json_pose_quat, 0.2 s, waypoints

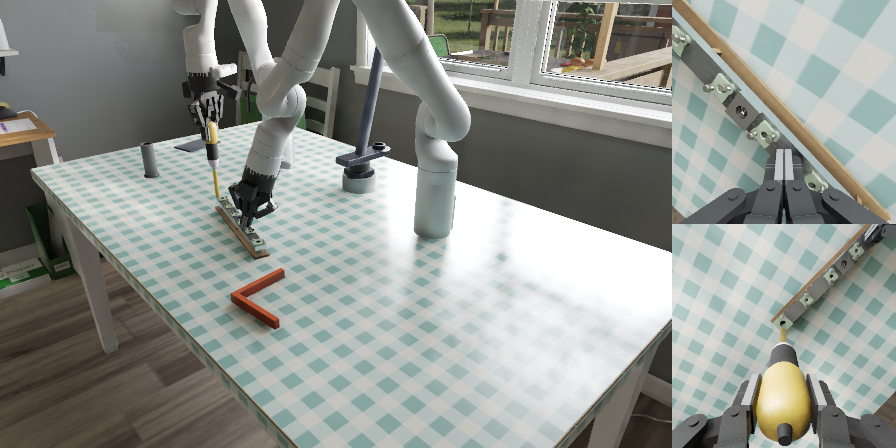R 393 -145 983, 1 1 -100, 85 53 1, 36. L 427 63 816, 18 -30 -94, -46 81 -35, 0. Camera 981 1032 1339, -59 -68 -44, -76 65 -1
{"right": {"position": [0.393, -0.145, 0.983], "rotation": [0.001, 0.485, 0.875, 0.007], "gripper": 0.036}, "left": {"position": [0.427, 0.063, 0.816], "rotation": [0.047, -0.252, 0.951, -0.170], "gripper": 0.000}}

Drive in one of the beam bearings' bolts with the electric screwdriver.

{"right": {"position": [0.392, -0.146, 0.977], "rotation": [-0.001, 0.489, 0.872, 0.001], "gripper": 0.026}, "left": {"position": [0.428, 0.063, 0.805], "rotation": [0.047, -0.258, 0.951, -0.166]}}
